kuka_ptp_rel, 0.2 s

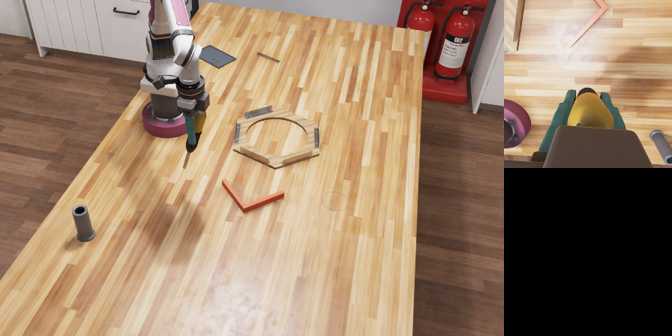R joints 58 17 100 -19 78 -76, 203 -303 221, 0 7 -100, -9 -99 -7, 31. Camera 603 -1361 1107, -17 73 -66, 97 25 2

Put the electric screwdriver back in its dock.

PTP_REL {A1 6.11, A2 1.15, A3 -2.70, A4 0.41, A5 -1.40, A6 8.04}
GRIP(0.0)
